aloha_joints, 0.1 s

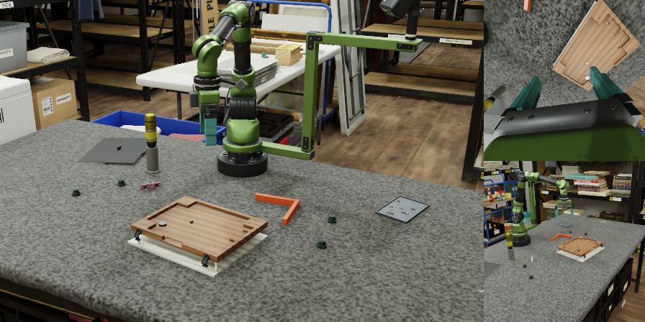R joints -24 10 -13 95 -24 90 37, 378 86 247, 0 0 -100, 80 60 0, 94. Camera 1615 794 731, -84 -41 -36, -44 90 1
[-0.420, 0.179, -0.225, 1.650, -0.422, 1.573, 0.644, 1.00]

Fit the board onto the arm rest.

[-0.378, 0.185, -0.266, 1.707, -0.382, 1.495, 0.735, 1.00]
